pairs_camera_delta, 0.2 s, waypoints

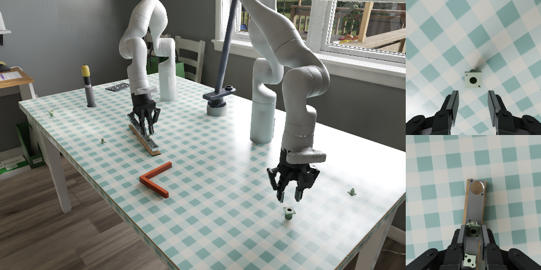R -216 -22 1193, 14 97 20, -83 22 -51, 19. L 234 158 825, 1 90 44, -100 5 -7, 39. Camera 1339, -1 -90 -44

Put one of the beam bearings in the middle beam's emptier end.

R: position x=+0 y=+4 z=+2 rotation rx=+0.2 ry=-0.3 rz=+0.1 grip=-19 | L: position x=+1 y=+17 z=-3 rotation rx=+0.0 ry=-0.1 rz=+0.0
